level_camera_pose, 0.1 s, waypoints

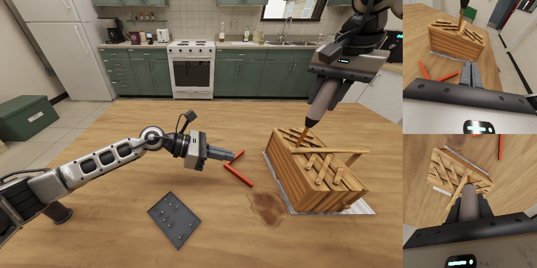R 312 169 345, 10 99 9, -69 0 72, 36. L 78 301 280, 96 28 -2, 1 -10 -99, 2. Base. Camera 486, 0 62 78, 100 0 0
R578542336510599509431500572036 L519575320596528498501490401002 B500500500

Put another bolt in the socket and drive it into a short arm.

R578543336509599509431499572026 L522573321598519499500495400000 B499500500
